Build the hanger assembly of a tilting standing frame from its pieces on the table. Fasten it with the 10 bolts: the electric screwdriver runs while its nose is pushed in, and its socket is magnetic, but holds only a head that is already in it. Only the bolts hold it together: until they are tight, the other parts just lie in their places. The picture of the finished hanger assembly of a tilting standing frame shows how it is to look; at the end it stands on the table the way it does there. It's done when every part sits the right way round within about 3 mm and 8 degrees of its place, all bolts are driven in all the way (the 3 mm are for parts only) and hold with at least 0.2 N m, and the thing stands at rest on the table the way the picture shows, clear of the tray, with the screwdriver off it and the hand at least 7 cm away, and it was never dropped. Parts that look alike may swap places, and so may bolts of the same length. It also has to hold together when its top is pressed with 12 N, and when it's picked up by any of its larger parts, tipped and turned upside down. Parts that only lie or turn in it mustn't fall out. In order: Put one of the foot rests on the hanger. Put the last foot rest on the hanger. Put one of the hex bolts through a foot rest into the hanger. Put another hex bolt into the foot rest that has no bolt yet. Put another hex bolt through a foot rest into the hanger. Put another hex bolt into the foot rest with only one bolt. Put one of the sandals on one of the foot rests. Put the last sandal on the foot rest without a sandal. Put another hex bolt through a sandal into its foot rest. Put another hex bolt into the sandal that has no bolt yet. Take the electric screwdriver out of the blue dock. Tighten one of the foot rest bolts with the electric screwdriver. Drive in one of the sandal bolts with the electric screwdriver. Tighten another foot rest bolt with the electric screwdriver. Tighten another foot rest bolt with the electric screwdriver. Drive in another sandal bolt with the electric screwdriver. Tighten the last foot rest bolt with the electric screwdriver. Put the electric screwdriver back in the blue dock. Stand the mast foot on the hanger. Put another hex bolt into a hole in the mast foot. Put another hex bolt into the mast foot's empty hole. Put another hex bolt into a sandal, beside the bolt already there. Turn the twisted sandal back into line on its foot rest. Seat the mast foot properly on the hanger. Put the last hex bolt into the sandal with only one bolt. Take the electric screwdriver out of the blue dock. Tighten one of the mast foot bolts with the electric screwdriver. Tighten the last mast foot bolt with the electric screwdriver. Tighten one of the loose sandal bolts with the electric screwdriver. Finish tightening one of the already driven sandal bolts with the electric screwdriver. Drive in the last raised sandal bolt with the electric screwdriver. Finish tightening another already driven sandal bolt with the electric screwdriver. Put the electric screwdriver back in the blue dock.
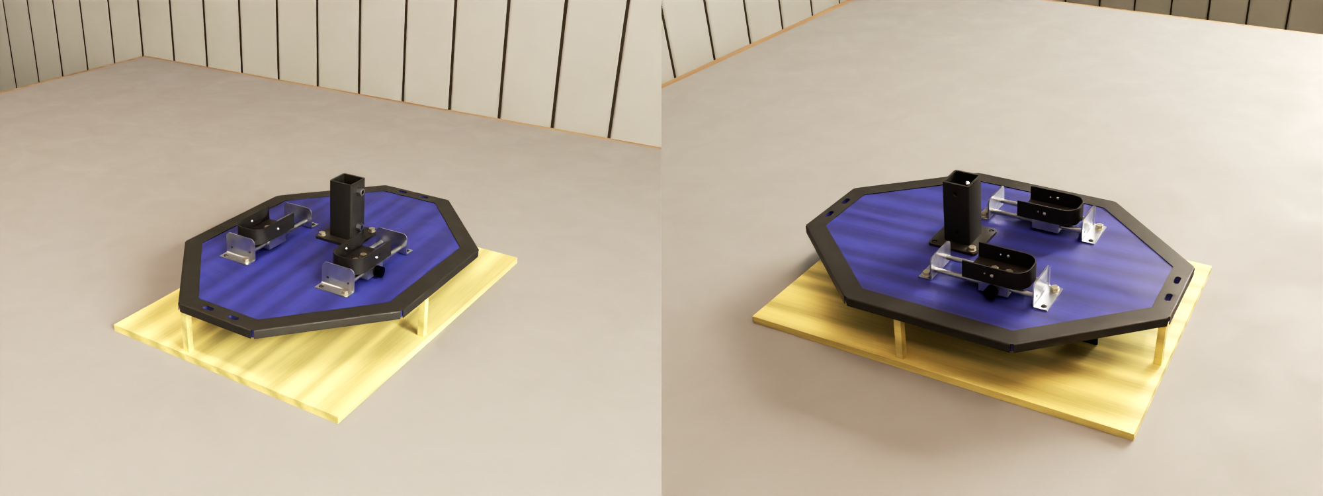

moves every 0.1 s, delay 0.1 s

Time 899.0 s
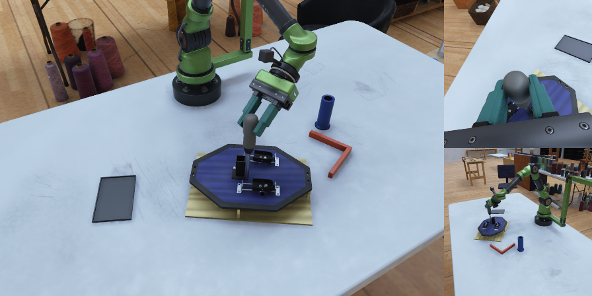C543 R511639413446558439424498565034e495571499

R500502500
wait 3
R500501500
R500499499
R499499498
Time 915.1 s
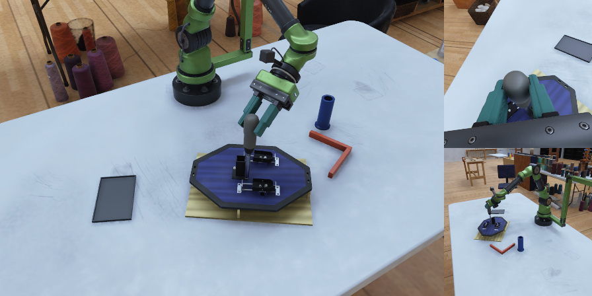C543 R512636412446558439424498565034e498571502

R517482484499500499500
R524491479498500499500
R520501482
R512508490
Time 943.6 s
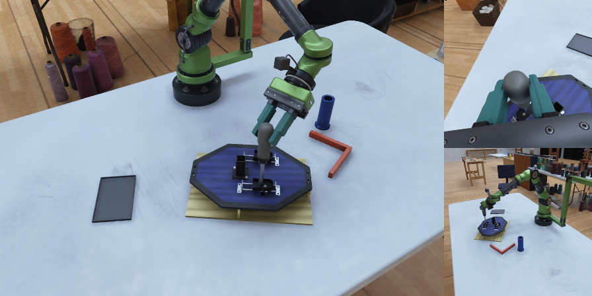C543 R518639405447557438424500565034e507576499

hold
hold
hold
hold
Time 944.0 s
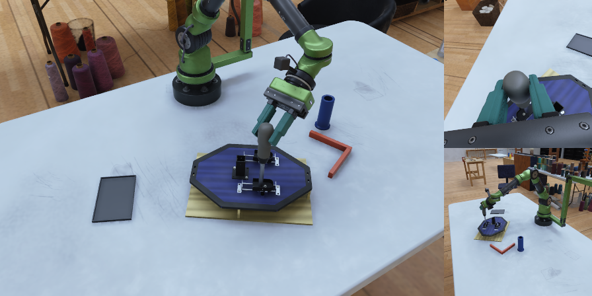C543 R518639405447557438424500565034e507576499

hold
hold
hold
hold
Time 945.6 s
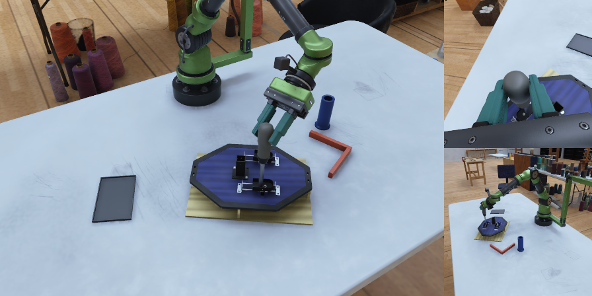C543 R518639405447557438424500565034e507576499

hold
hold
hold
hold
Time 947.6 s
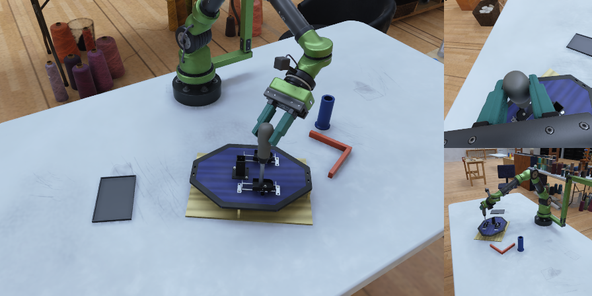C543 R518639405447557438424500565034e507576499

hold
hold
hold
hold
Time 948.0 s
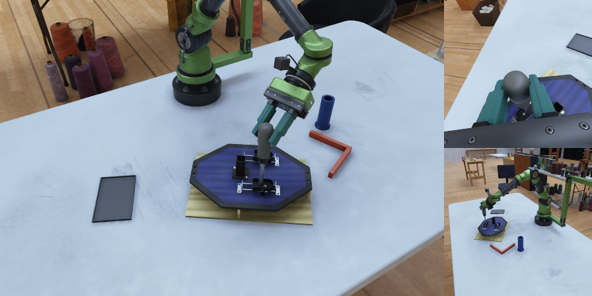C543 R518639405447557438424500565034e507576499

R500502500
R500494500
R500486502
R501480508
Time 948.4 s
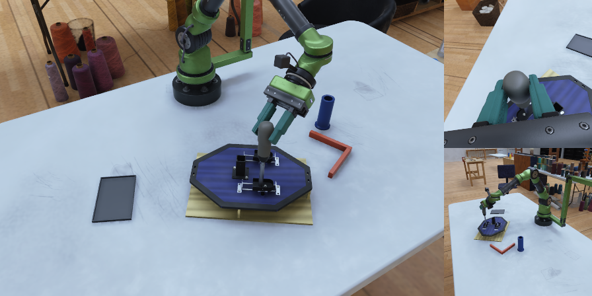C543 R518636405447557438424500565034e506575500

R504480518
R507488531
R508495541500500500500
R507498544
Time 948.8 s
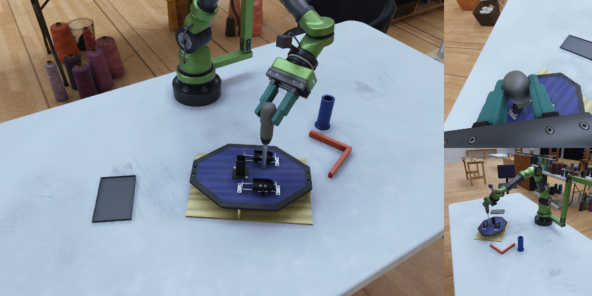C543 R521630417447558437424501565034e502570507

R505502538
R504508525
R502511513
R501507505
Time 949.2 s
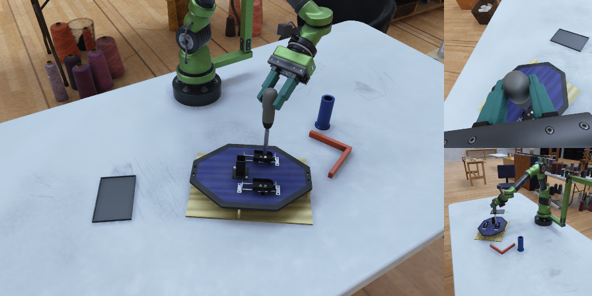C543 R522632428447558438424501565034e500568512

hold
hold
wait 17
R501500501
R502501501
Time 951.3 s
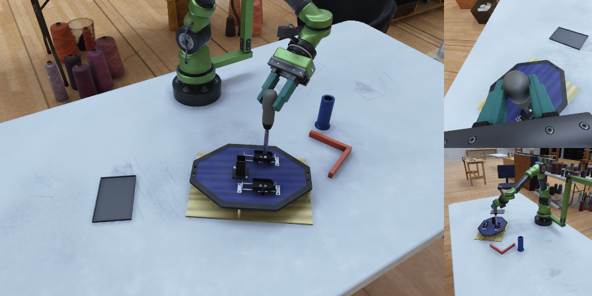C543 R522634429447558438424501565034e500568512

R502503501
R501504501
R500505501
R499504500
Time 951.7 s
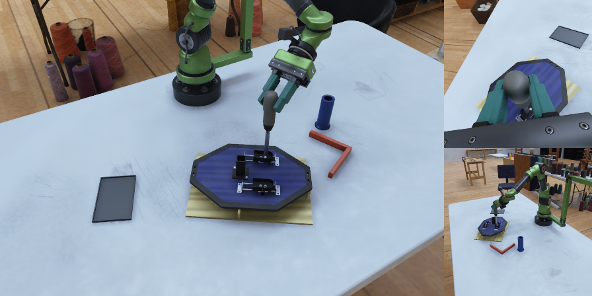C543 R523635429447558438424501565034e501569512

R498503500
R498502500
R499502500
R500502499
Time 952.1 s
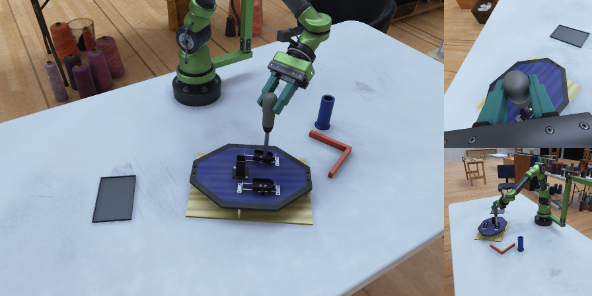C543 R523636429448558437424501565034e501569512

R502502499
R503501500
R504501501
R504501502
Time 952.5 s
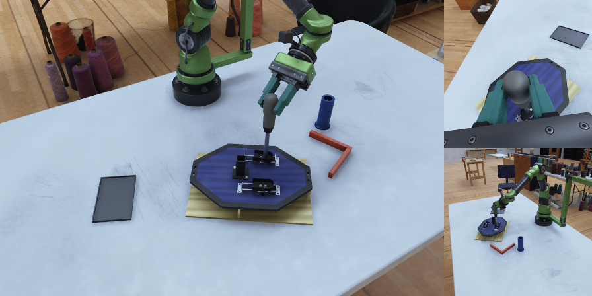C543 R523636429446557438424500565034e502569511

R502501503
R501502504
R500502504
R499502504
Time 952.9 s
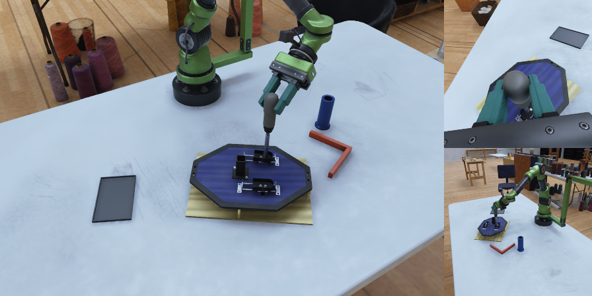C543 R523636430446556437424501565034e502569512

R497502502
R497502500
R498501499
R502500499
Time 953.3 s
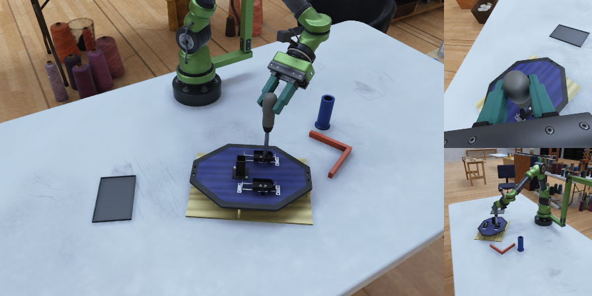C543 R523637430448558437424501565034e501569512

hold
hold
R500501501
hold
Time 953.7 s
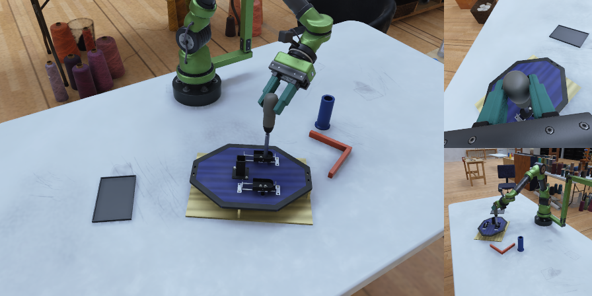C543 R523637430447557438424500565034e502569512

hold
hold
hold
hold
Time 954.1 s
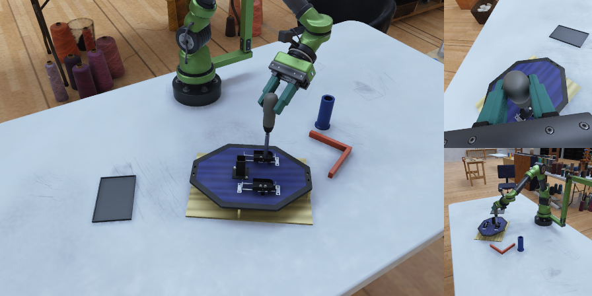C543 R523637430447557437424501565034e502569512

hold
hold
R500503500
R501504500
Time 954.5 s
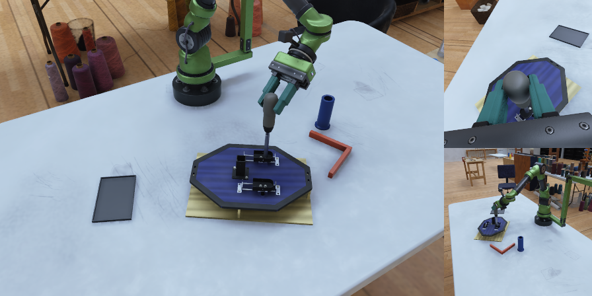C543 R523637430447557437424501565034e502569512

R501504500
R501504500
R500504501
R500504501
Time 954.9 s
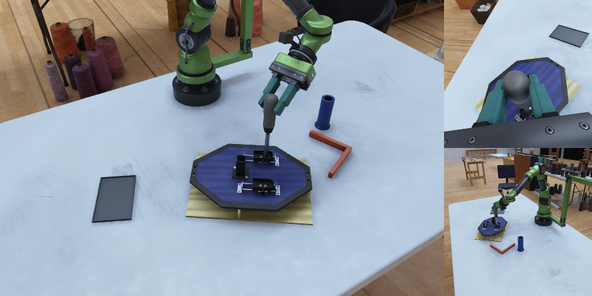C543 R523637430447557438424500565034e502569512

R500505501
hold
hold
R500504500
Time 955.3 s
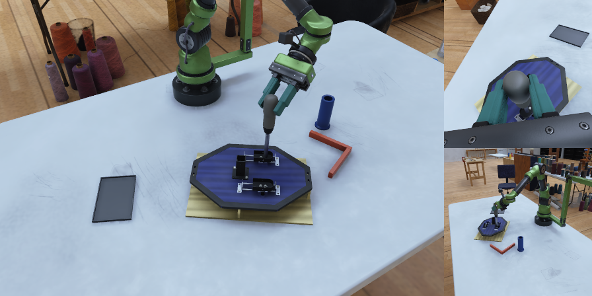C543 R523638430447557437424501565034e502569512

R500505500
hold
R500505501
hold
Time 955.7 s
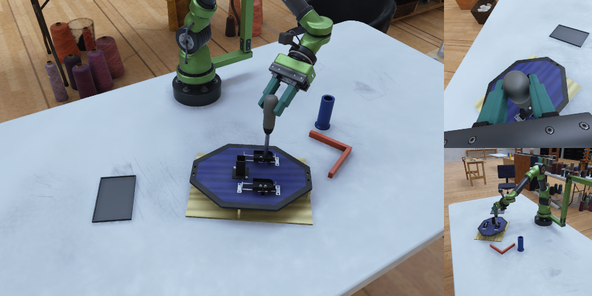C543 R523638430447557437424500565034e502569511

R500505500
R500506500
hold
hold
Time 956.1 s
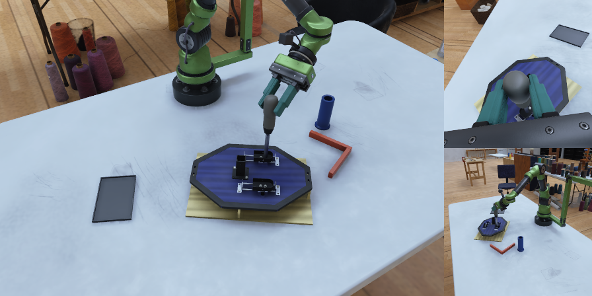C543 R523638430447557437424500565034e502569511

hold
R500505500
hold
hold
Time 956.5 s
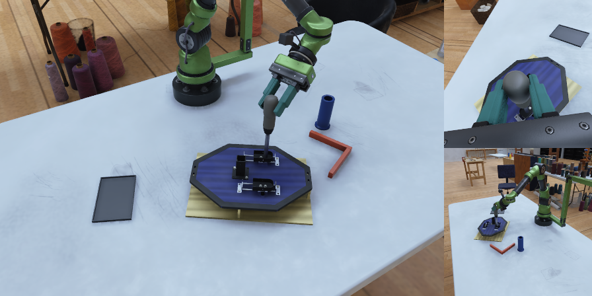C543 R523638430446557437424500565034e503569511

R500505501
hold
hold
R500506500
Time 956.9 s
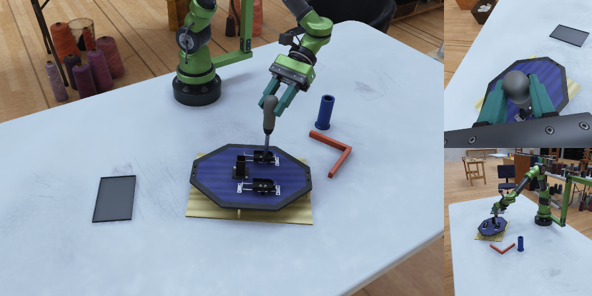C543 R523638430447557437424500565034e503569511

hold
hold
hold
hold
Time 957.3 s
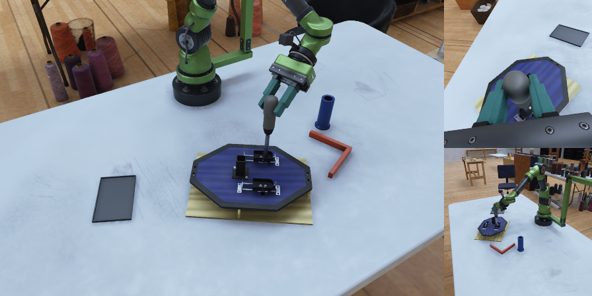C543 R523638430446557437424500565034e503569511

hold
hold
hold
hold
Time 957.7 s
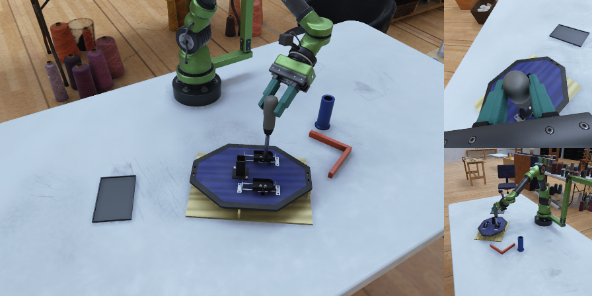C543 R523639430446557437424500565034e503569511

hold
hold
hold
hold
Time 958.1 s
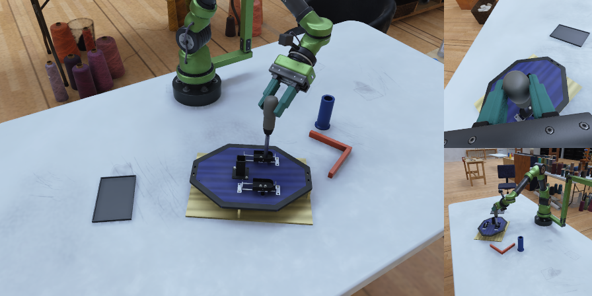C543 R523639430447557437424500565034e503569511

R500504501
hold
hold
hold
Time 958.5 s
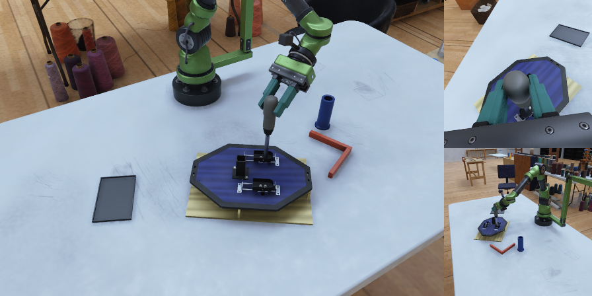C543 R523639430447557437424500565034e503569511

hold
hold
hold
hold
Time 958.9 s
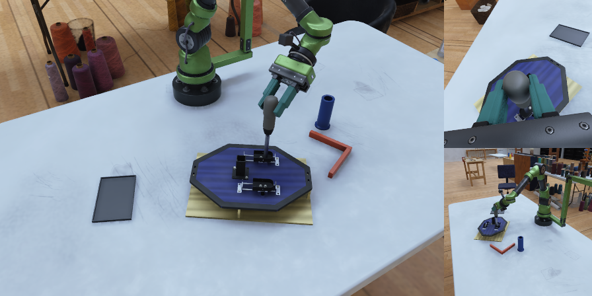C543 R523639430447557437424500565034e503569511

hold
hold
hold
hold
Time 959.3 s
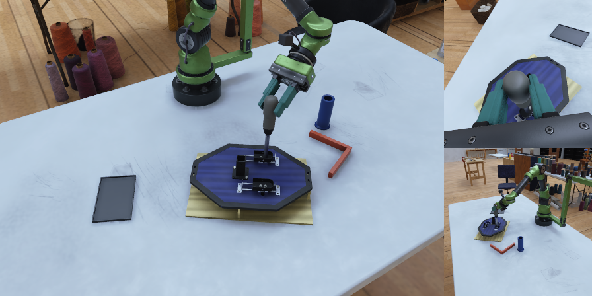C543 R523639430447557437424501565034e503569511

hold
hold
hold
hold
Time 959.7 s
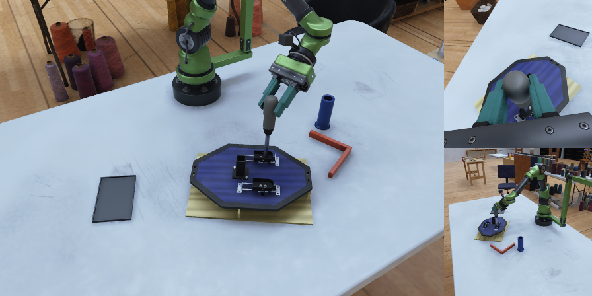C543 R523639430447557437424501565034e503569511

hold
hold
R500497500
R500489500
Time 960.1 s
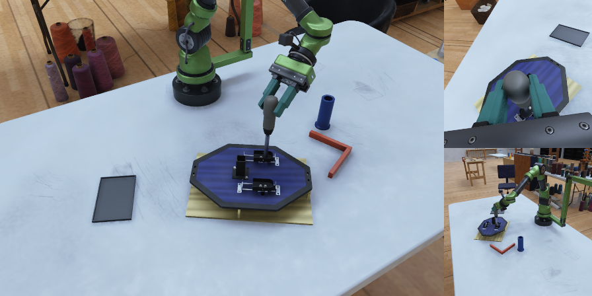C543 R523638430447557437424500565034e503569511

R496482500
R493477500
R491488500
R492503500
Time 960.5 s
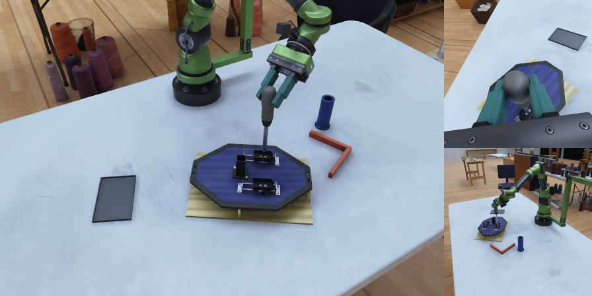C543 R521631430447558438424501565034e499568513

R495508499
hold
hold
hold
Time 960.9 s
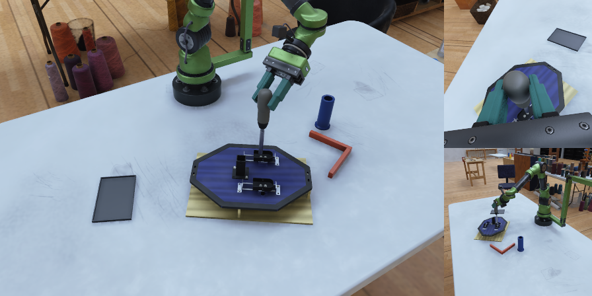C543 R520634430447558438424501565034e498567513

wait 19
R501501500
R502503501
R502505501
R501505500
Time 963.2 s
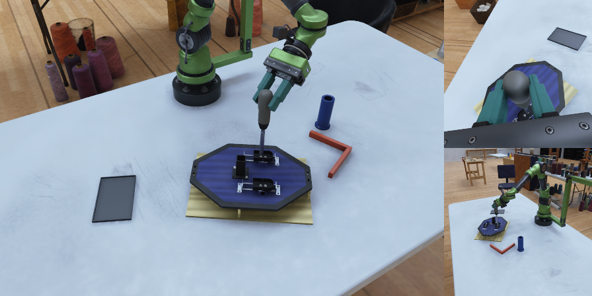C543 R520635430447558438424501565034e499567513

R501504500
R501504500
R500503500
R499502500
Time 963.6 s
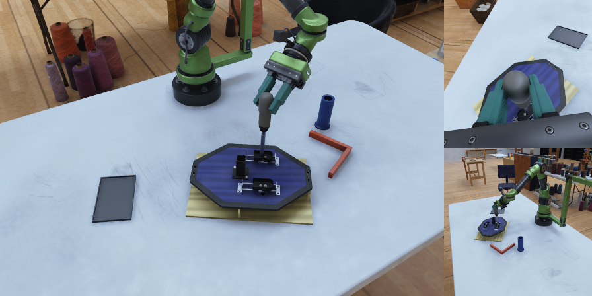C543 R520637430447558438424501565034e500568512

hold
hold
R500501499
R501501499
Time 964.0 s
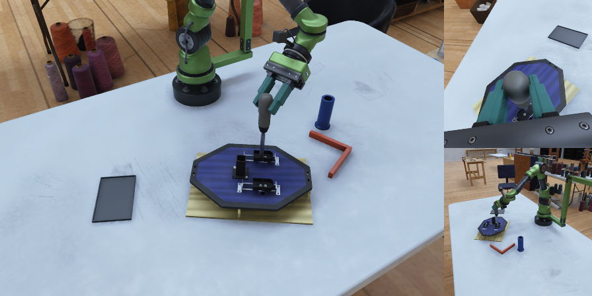C543 R520637430447558438424501565034e500568512

R502501500
hold
R501501501
hold
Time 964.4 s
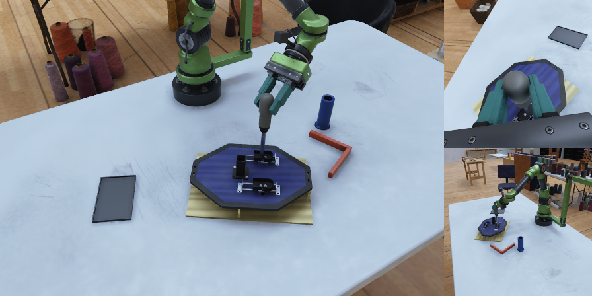C543 R521637430447557438424500565034e500568512

R500501502
R499501501
hold
R498501500
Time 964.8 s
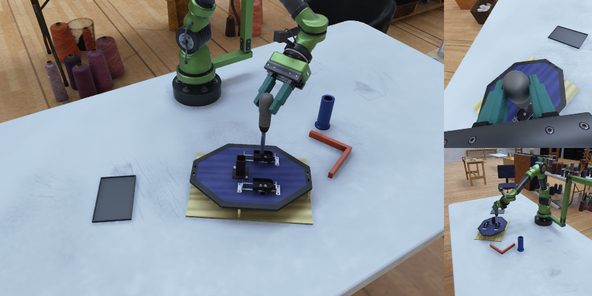C543 R521637430447557437424501565034e500568512

R499501500
R500501500
R501501499
hold
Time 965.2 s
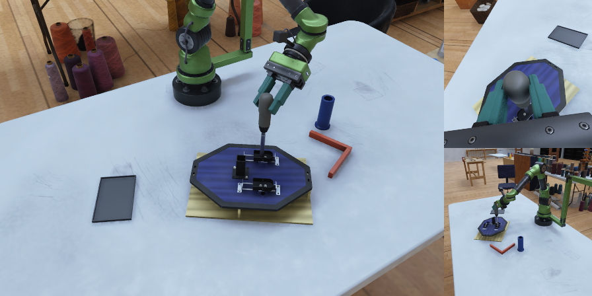C543 R521637430447557438424501565034e500568512

hold
R500502500
hold
hold
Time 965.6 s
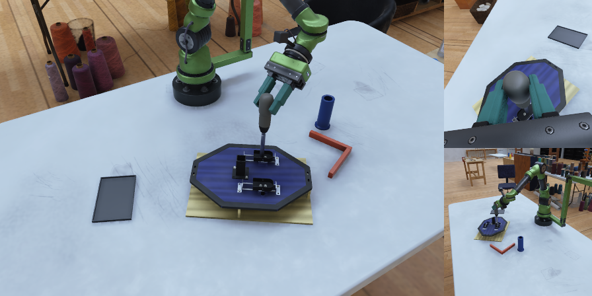C543 R521637430447557438424501565034e500568512

hold
hold
hold
hold
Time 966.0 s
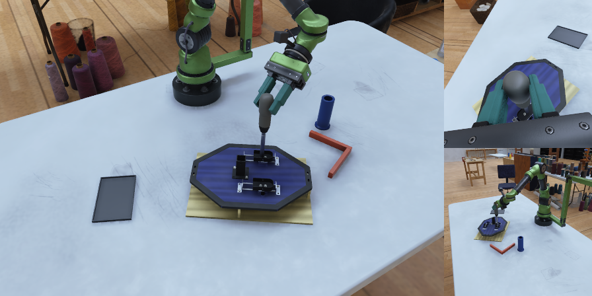C543 R521637430447557438424500565034e500568512

R500503500
R500504500
hold
R500503500
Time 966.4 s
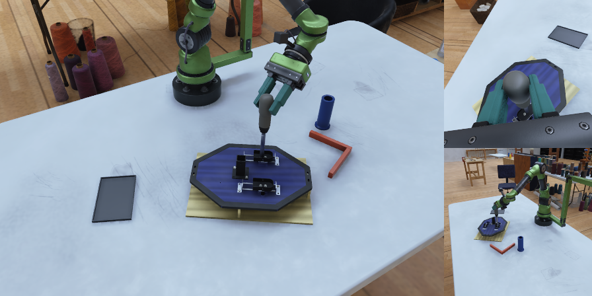C543 R521637430447557438424501565034e500568512

hold
hold
R501502500
R501500499
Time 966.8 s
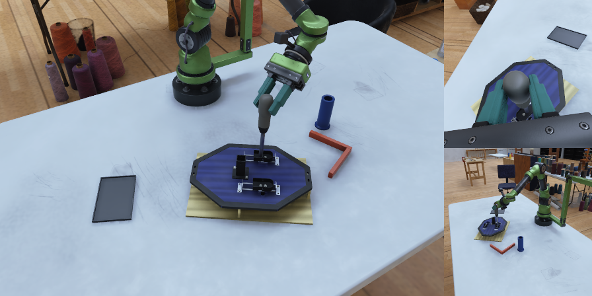C543 R521638430446557438424500565034e501568512

hold
hold
hold
hold
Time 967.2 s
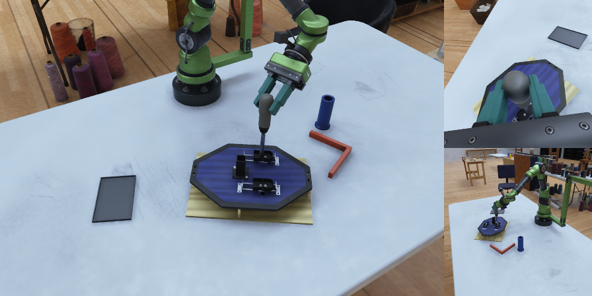C543 R521637430447557438424500565034e500568512

hold
hold
hold
R500501500
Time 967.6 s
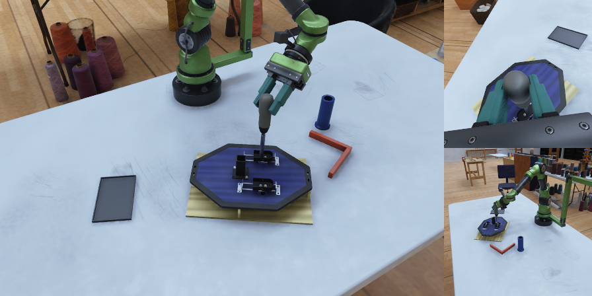C543 R521637430447557438424500565034e500568512

R500500500
R499498500
R500499500
R501500499
